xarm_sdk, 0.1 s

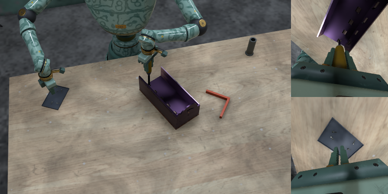R 497 -346 52, 1 0 -100, 79 62 0, 7. L 416 167 173, 1 0 -100, 84 -54 1, 31. Base. Camera 1641 265 1621, -58 -6 -81, -6 100 -3
right.set_servo_cartesian([497.2, -345.7, 51.9, 179.7, 0.2, 128.1])
right.set_gripper_position(57)
left.set_servo_cartesian([416.3, 166.9, 172.8, 179.7, -0.2, 57.4])
left.set_gripper_position(236)
base.move(0.0, 0.0, 0.0)

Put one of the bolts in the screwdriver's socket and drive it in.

right.set_servo_cartesian([497.5, -345.7, 51.5, 179.8, 0.1, 128.1])
right.set_gripper_position(67)
left.set_servo_cartesian([416.0, 166.9, 167.9, 179.8, 0.0, 57.5])
left.set_gripper_position(0)
base.move(0.1, -0.2, 0.0)
